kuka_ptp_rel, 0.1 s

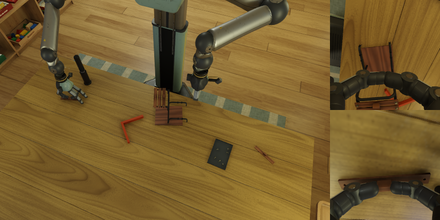R joints 60 49 -93 69 -48 -7 1, 568 -382 8, 16 7 -98, -27 96 3, 13, tips 0 -17 129, 23 89 138, 0 14 129, -23 79 145. L joints 105 64 -112 115 -80 2 -29, 454 344 264, 0 0 -100, 99 17 0, 0, tips 0 7 128, 23 -81 144, 0 -4 130, -23 -80 144. Torso joints 835. Base. Camera 1104 439 1143, -50 -19 -85, -36 93 0

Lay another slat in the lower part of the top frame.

R: PTP_REL {A1 0.74, A2 1.10, A3 0.41, A4 2.04, A5 -1.15, A6 -0.56, A7 0.74}
R: GRIP(0.2)
L: PTP_REL {A1 0.01, A2 0.06, A3 0.00, A4 0.07, A5 0.00, A6 -0.02, A7 0.00}
